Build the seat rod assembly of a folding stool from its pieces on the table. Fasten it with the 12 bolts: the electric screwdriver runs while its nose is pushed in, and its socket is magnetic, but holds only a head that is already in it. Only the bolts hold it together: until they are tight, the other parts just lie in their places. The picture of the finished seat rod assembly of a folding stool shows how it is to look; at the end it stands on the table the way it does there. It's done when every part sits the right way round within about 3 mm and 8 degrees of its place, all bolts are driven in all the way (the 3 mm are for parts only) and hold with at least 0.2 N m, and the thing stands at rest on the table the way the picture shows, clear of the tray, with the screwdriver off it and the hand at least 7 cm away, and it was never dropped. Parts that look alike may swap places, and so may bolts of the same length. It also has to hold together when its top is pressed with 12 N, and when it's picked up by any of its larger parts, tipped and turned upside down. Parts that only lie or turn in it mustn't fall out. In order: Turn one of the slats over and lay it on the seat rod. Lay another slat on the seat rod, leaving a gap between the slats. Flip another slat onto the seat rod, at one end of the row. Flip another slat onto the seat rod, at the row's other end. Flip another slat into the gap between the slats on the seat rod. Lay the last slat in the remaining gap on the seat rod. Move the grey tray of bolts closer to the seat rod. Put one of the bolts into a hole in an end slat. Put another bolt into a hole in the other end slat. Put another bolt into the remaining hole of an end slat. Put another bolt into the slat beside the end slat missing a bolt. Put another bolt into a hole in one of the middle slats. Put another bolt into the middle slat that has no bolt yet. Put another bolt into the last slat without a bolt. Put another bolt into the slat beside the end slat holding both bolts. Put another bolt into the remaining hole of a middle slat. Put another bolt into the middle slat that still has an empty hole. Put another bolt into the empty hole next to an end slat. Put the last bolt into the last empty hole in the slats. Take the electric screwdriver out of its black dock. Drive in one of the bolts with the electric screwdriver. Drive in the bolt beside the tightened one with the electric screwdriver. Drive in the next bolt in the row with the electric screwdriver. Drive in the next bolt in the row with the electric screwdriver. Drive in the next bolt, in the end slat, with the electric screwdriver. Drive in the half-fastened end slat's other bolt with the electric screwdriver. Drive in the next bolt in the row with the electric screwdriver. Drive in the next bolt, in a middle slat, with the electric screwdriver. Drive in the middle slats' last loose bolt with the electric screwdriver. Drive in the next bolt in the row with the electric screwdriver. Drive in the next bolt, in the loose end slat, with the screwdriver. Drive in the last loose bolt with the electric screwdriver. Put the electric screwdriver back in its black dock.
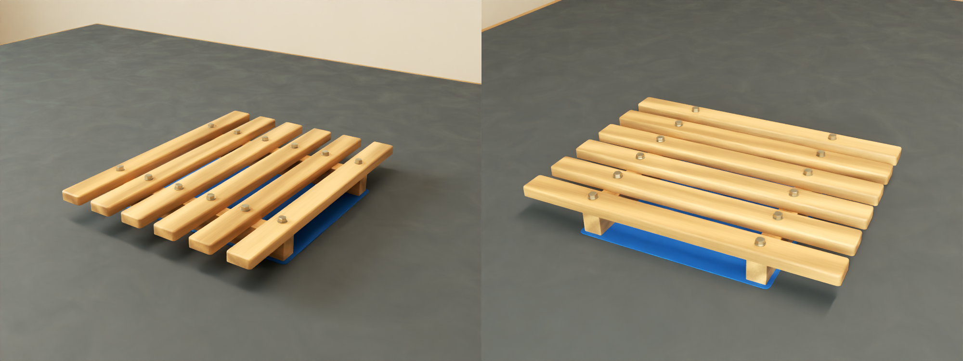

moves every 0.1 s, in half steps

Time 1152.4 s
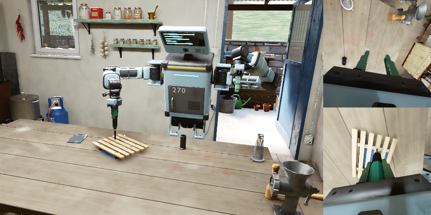C515 R428628639499600500531500595029e407566712 L605568587490591459478458412044e670560634

hold
hold
R500508500
hold
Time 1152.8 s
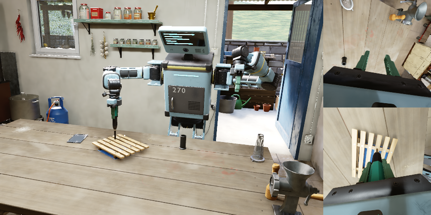C515 R428628639500600500531500595029e407566713 L605568587490591459478458412044e670560634

hold
R500508500
hold
R500508500
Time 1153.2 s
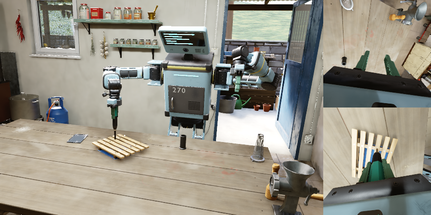C515 R428628639499600500531500595029e407566712 L605568587490591459478458412044e670560634

hold
R500508500
hold
R500508500
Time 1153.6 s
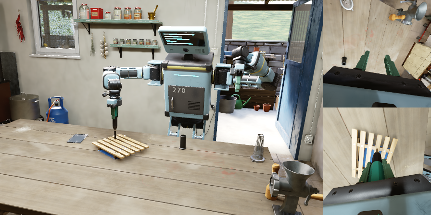C515 R428628639499600500531500595029e407566712 L605568587490591459478458412044e670560634

hold
R500510500
hold
hold
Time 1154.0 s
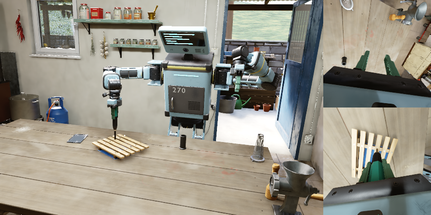C515 R428629639499600500531500595029e407566712 L605568587490591459478458412044e670560634

hold
hold
R500508500
hold
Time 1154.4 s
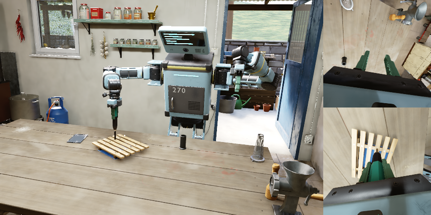C515 R428629639499600500531500595029e407566712 L605568587490591459478458412044e670560634

R500510500
hold
hold
hold
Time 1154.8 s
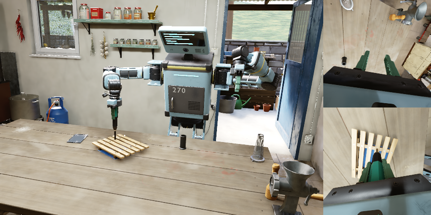C515 R428629639499600500531500595029e407566712 L605568587490591459478458412044e670560634

hold
hold
R500510500
hold
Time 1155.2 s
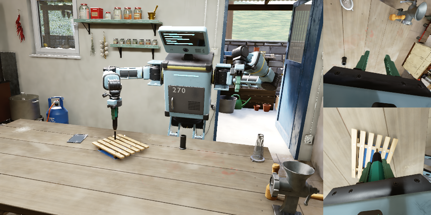C515 R428629639499600500531500595029e407566712 L605568587490591459478458412044e670560634

hold
hold
hold
hold
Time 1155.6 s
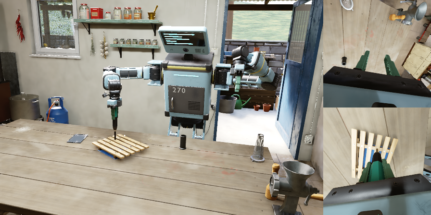C515 R428629639499600500531500595029e407566712 L605568587490591459478458412044e670560634

hold
hold
hold
hold
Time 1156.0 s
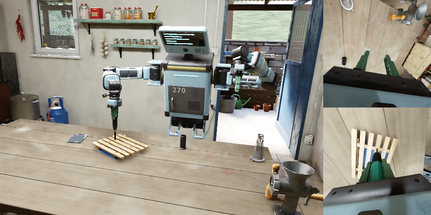C515 R428629639499600500531500595029e407566712 L605568587490591459478458412044e670560634

hold
hold
hold
hold
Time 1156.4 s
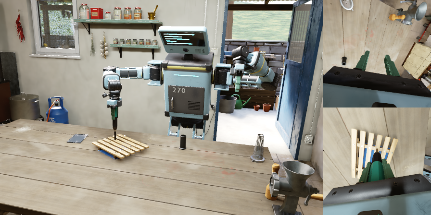C515 R428629639499600500531500595029e407566712 L605568587490591459478458412044e670560634

hold
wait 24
R500502500
R500494500
R500484500
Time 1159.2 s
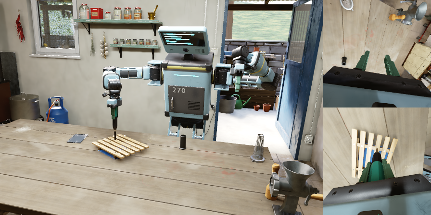C515 R428628639499600500531500595029e407566712 L605568587490591459478458412044e670560634

R502474502
R510468511
R519474521
R526486526
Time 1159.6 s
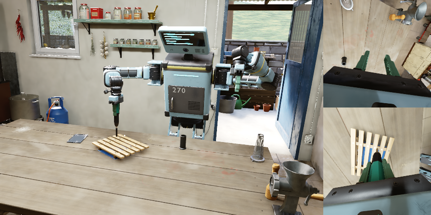C515 R431623642500600500531500595029e406565715 L605568587490591459478458412044e670560634

R527496530
R520504523
R510506511
R505508503
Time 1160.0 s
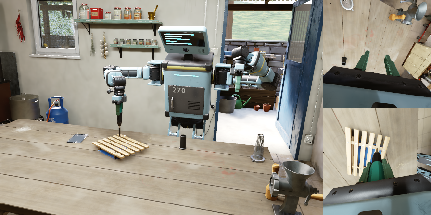C515 R434624646500600500531500595029e406565718 L605568587490591459478458412044e670560634

R502508500
R502506500
R502504502
R502502502
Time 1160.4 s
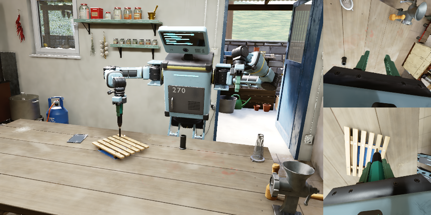C515 R435626646500600500531500595029e406566717 L605568587490591459478458412044e670560634

R500502500
hold
R500500500
hold
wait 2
